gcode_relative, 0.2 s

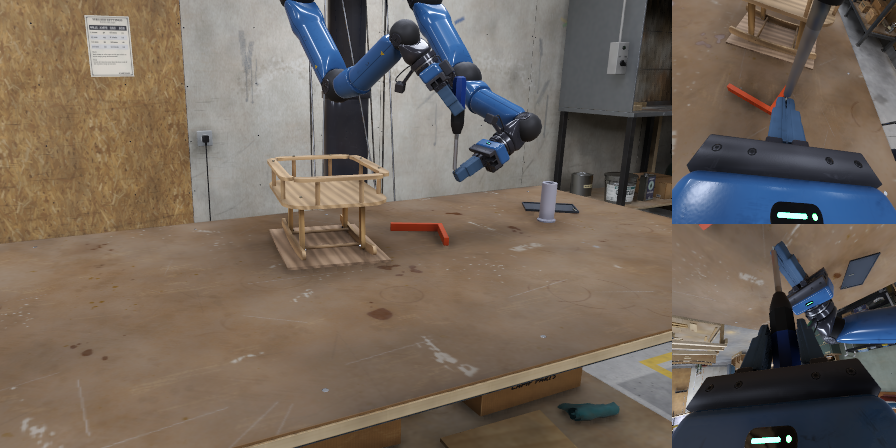R 653 80 307, 31 54 -78, -86 50 0, 36. L 652 96 140, 7 -85 -52, -99 -10 3, 0. Base. Camera 1982 -561 406, -94 23 -26, 24 97 0

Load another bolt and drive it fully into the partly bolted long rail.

T1 G91 G1 X0.0 Y0.0 Z0.0 A0.0 B0.0 C0.0 S0.3
T2 G91 G1 X0.5 Y-0.1 Z-0.2 A0.0 B0.0 C0.0 S0.0
